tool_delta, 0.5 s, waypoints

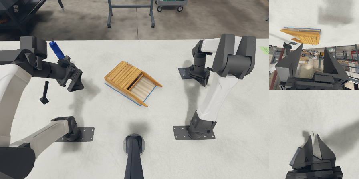R 432 607 437, 28 93 -22, -69 4 -72, 20. L -263 452 332, 47 75 46, -67 -3 74, 70. Camera 1392, 0 84 55, 100 0 0

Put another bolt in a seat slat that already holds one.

R500498502500501495500 L500500500500500500500
